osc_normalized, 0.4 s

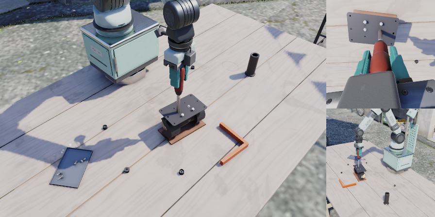R 418 -95 249, 0 1 -100, 15 -99 0, 34. Camera 879 -612 814, -51 49 -71, 70 71 -1

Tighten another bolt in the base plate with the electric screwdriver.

[-0.004, 0.001, -0.004, 0.000, 0.000, 0.000, 1.00]
